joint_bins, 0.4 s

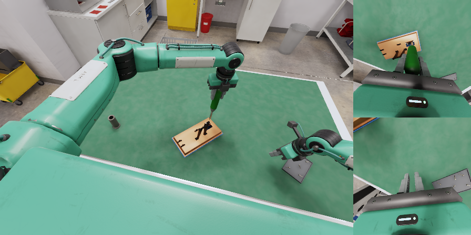R joints 63 73 -95 112 -106 50 4, 476 -366 120, 14 22 -96, 61 -79 -9, 15. L joints 84 7 -92 76 84 -85 89, 627 -58 268, 2 0 -100, 34 -94 1, 33. Torso joints 750. Base. Camera 127 15 769, 56 14 -82, 23 -97 0

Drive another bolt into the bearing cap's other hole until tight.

122 133 131 94 136 143 140 23 128 128 128 128 128 128 128 54 128 128 128 128
